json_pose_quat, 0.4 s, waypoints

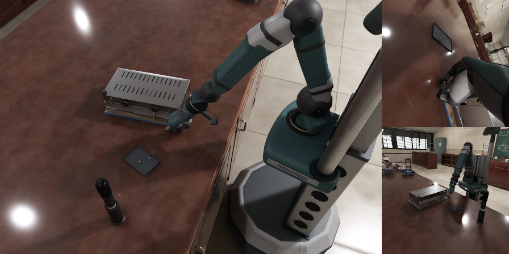R 462 249 11, 19 -16 -97, 65 76 0, 3, tips 18 33 106, 18 59 108, 6 43 69. Base. Camera 13 847 944, 34 -53 -78, -84 -53 -1
{"arm": {"position": [0.462, 0.249, 0.011], "rotation": [0.115, 0.343, 0.931, -0.042], "gripper": 0.003, "thumb": [0.018, 0.033, 0.106], "index": [0.018, 0.059, 0.108], "middle": [0.006, 0.043, 0.069]}, "base": [0.000, 0.000, 0.000]}

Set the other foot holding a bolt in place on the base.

{"arm": {"position": [0.462, 0.249, 0.042], "rotation": [0.116, 0.344, 0.931, -0.043], "gripper": 0.002, "thumb": [0.017, 0.033, 0.105], "index": [0.018, 0.056, 0.107]}}
